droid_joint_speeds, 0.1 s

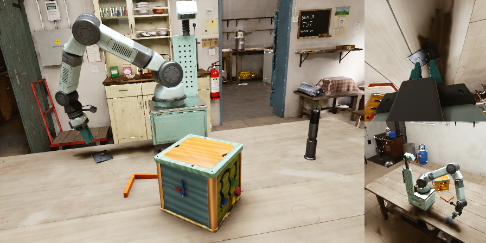R joints 75 51 -25 109 29 41 -26, -26 -426 96, 1 26 -97, -100 3 0, 24. Camera 1130 -139 536, -94 14 -33, 16 98 -6

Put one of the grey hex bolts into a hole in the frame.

[0.05, 0.07, 0.05, -0.01, 0.06, -0.08, -0.04, 0.74]
